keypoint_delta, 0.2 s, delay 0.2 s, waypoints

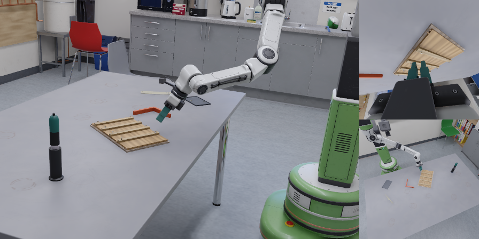R -41 595 1658, -52 85 4, -16 -5 -99, 11. Base. Camera 682, 2 34 94, 100 -7 0

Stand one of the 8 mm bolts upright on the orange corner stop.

R509490522509502516491495503 B500500500
